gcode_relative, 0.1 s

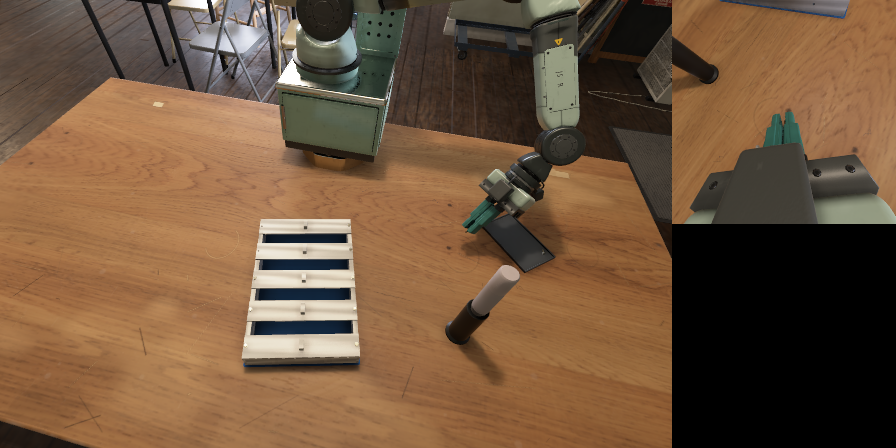R 262 366 73, 41 -47 -78, -76 -65 0, 6. Camera 777 154 651, -61 -11 -79, -22 97 4

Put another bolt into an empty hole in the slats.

G91 G1 X4.2 Y-21.6 Z4.3 A1.8 B0.9 C-2.0 S0.0
